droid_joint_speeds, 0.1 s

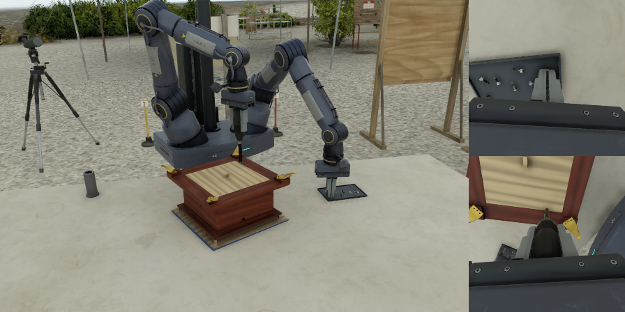R joints -24 20 5 104 -21 67 111, 392 -82 275, 0 1 -100, -95 -31 -1, 31. L joints -21 64 -38 86 21 40 138, 531 203 15, -2 1 -100, -46 -89 0, 2. Torso joints 514. Base. Camera 1470 -656 659, -83 42 -37, 47 88 -3

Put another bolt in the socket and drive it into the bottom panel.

[0.01, 0.01, -0.01, 0.02, -0.01, -0.03, -0.01, 0.81, 0.00, 0.00, 0.00, 0.00, 0.00, 0.00, 0.00, 0.99, 0.000, 0.000, 0.000, 0.00]
